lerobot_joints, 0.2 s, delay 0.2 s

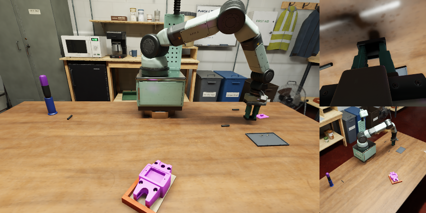R joints -54 65 30 88 -46 39 -67, 148 486 806, 0 1 -100, 11 99 1, 26. Camera 877 -56 1187, -91 6 -41, 5 100 3
{"j1.pos": -54.5, "j2.pos": 65.2, "j3.pos": 29.9, "j4.pos": 88.4, "j5.pos": -46.5, "j6.pos": 38.8, "j7.pos": -67.1, "grip.pos": 27}

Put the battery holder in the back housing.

{"j1.pos": -48.7, "j2.pos": 55.2, "j3.pos": 23.1, "j4.pos": 102.8, "j5.pos": -42.3, "j6.pos": 30.7, "j7.pos": -49.7, "grip.pos": 34}
